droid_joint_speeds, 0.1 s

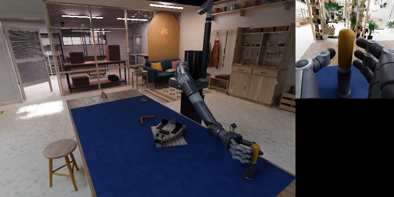R joints -48 90 37 64 130 59 -122, 338 863 144, 18 98 1, 98 -18 -2, 45, tips 0 -35 175, 30 34 178, 0 33 178, -30 34 178. Torso joints 820. Base. Camera 1134 1188 690, -47 -82 -33, -86 50 -2

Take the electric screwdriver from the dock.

[0.10, 0.02, -0.12, -0.16, -0.74, -0.18, 0.66, 0.69, 0.000, 0.000, 0.000, 0.000, 0.000, 0.000, 0.000, 0.000, 0.000, 0.000, 0.010, 0.001, 0.000, 0.000, 0.000, 0.00]
